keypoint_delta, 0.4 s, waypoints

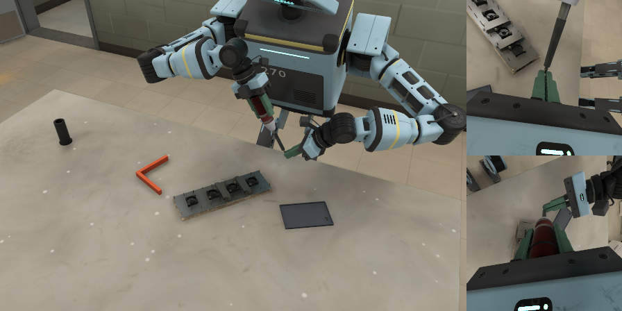R 94 678 1025, 46 86 -21, 70 -50 -51, 36. L 178 812 987, -66 70 29, 40 0 92, 2. Base. Camera 921, 0 64 77, 100 0 0

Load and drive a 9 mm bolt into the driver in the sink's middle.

R500499500506495495493505505 L496493502499499496502499504 B500500500
